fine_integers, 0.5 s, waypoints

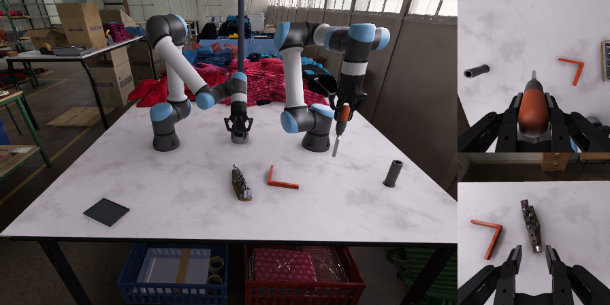R 279 -11 178, 69 -1 -73, -1 -100 0, 40. L 404 376 329, 3 1 -100, -4 -100 -1, 35. Camera 1267 -17 686, -85 -3 -52, -3 100 -1
27898,-1119,17792,29186,-180,11589,3999,40432,37637,32875,-31331,584,-442,3499

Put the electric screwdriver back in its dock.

27902,-1124,17776,29184,-180,11586,4000,39590,57592,33618,-31301,586,-312,2591
